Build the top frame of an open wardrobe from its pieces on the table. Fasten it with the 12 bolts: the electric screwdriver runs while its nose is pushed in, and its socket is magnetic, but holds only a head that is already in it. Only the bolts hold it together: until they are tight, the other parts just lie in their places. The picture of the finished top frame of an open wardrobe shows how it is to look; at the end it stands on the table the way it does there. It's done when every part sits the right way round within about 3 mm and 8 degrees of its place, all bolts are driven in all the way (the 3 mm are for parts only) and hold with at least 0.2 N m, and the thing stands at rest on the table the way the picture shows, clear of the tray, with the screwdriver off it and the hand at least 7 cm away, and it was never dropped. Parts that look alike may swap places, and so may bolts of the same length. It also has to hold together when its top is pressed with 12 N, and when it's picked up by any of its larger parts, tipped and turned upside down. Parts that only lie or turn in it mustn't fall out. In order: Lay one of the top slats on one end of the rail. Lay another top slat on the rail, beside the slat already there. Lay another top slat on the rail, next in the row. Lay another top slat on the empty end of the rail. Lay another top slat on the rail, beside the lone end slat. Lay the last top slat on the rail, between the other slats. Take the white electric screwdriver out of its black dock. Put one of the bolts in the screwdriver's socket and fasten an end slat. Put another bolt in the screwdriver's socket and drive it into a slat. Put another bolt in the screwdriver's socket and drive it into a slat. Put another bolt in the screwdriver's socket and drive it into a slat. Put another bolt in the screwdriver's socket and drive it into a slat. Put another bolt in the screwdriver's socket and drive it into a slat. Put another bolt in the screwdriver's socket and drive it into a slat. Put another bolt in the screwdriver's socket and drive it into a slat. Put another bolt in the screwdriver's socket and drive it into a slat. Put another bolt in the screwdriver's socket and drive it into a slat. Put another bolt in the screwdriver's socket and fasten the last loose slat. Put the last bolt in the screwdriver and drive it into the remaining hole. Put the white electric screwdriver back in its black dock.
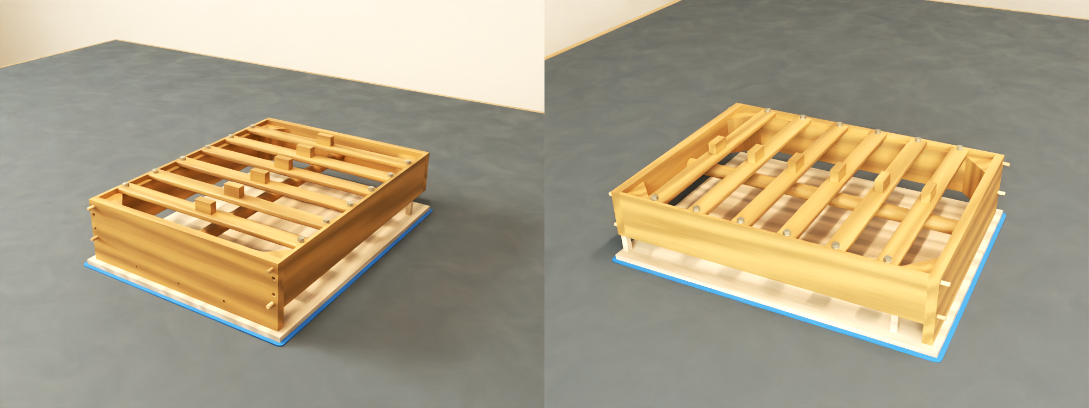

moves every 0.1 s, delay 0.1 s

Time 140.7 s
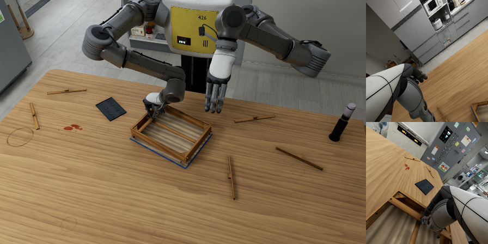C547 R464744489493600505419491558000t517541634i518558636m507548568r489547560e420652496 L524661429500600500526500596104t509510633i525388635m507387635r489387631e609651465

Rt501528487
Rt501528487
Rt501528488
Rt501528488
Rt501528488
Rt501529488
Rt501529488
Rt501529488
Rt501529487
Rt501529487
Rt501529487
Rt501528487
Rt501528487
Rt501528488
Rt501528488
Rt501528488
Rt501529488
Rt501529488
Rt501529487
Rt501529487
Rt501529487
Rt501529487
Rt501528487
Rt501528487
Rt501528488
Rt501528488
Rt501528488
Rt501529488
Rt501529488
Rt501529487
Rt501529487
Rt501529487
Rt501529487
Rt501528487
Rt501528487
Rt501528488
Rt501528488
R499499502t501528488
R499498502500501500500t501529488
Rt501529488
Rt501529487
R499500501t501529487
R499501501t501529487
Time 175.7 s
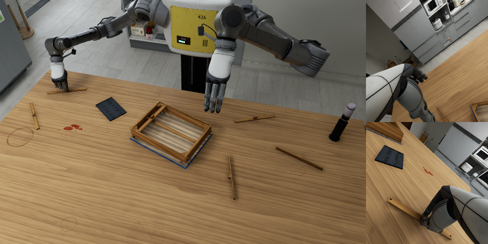C547 R342760557499600500509500400000t517539634i518557636m507548568r489546560e398719643 L523661429500600500526500596104t509510633i525388635m507387635r489387631e609651465

R502487500t503529487
R505478499500496500500t503529487
R510473497500488500500t503529487
R514471493500480500500t503529487
R518468490499474500500t503529487
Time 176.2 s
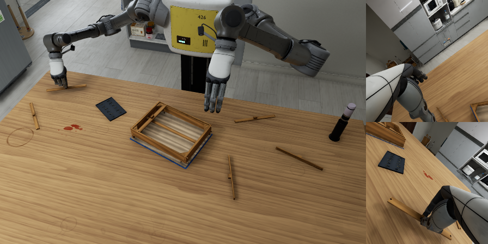C547 R344753556499600500516500401000t517539634i518557636m507548567r489546560e396715643 L523661429500600500526500596104t509510633i525388635m507387635r489387631e609651465

R522467487499471499500t503529487
R527470486500470499500t503529487
R529474485500470499500t503529487
R530480484500471499500t503529487
R530485484500471498500t503529487
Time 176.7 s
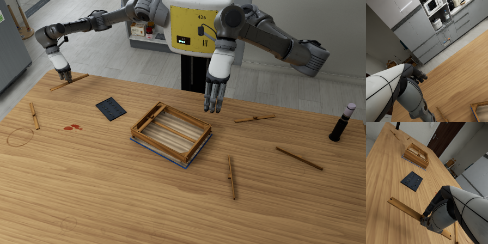C547 R355738549499600499561500420000t517539634i518557636m507548567r489546560e385706638 L523661429500600500526500596104t509510633i525388635m507387635r489387631e609651465

R531489484500471498500t503529487
R532492484500471498500t503529487
R534495483499470499500t503529487e483489473
R535497481499470499500t503529487e480481472
R537499481500470499500t503529487
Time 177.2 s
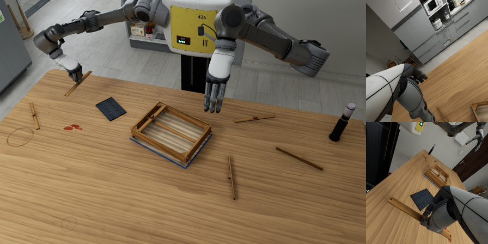C547 R371734540501600499592499461000t517539634i518557636m507548567r489546560e376700626 L523661429500600500526500596104t509510633i525388635m507387635r489387631e609651465

R537499481500470499500t503529487e481479465
R537499481500470499500t503529487e483481461
R537500481500470498500t503529487e484481458
R537500480499470498500t503529487e487487454
R537500480499470499500t503529487e490491451
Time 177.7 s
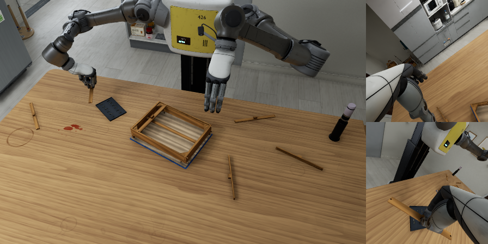C547 R389734530502600501599498514000t517539634i518557636m507548567r489546560e367691608 L523661429500600500526500596104t509510633i525388635m507387635r489387631e609651465

R538500480500471499500t503529487e494495447
R538500480500471499500t503529487e497495445
R538499480500471499500t503529487e499493442
R537499481500470499500t503529487e502493441
R537499481500470499500t503529487e506493440
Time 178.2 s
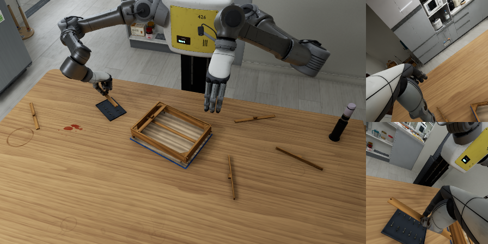C547 R408735519503600503578496562000t517539634i518557635m507548567r489546560e364686581 L523661429500600500526500596104t509510633i525388635m507387635r489387631e609651465

R536498481500472499500t503529487e510491441
R535499482500473499500t503529487e513492443
R532499484500475499500t503529487e515491448
R528499486500478499500t502529487e516489453
R526499487500480500500t502529487e516486457
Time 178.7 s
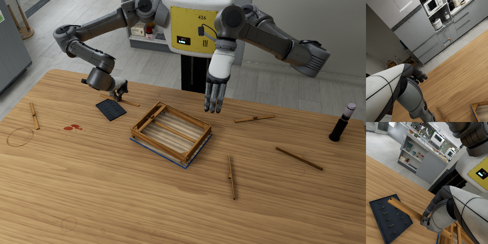C547 R426735510502600505538495592000t517539634i518557635m507548567r489546560e369682552 L523661429500600500526500596104t509510633i525388635m507387635r489387631e609651465

R525500488500481500500t502529487e518485458
R526499487500480500500t502529487e521483458
R528499486500478499500t502529487e525482455
R532499484500475499500t502529487e532480452
R535500483500473500500t502529487e539477450
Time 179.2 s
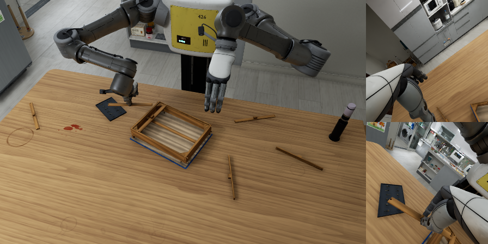C547 R439735502500600506502494600000t517539634i518557635m507548567r489546560e379673530 L523661429500600500526500596104t509510633i525388635m507387635r489387631e609651465

R537498481499471500500t502529487e546469449
R537501482500470500500t502529487e550469452
R536499481500470500500t502529487e554466457 Le498503499
R537499482500471500500t502529487e559465462
R536501483500471500500t502529487e560467468 Le497505499
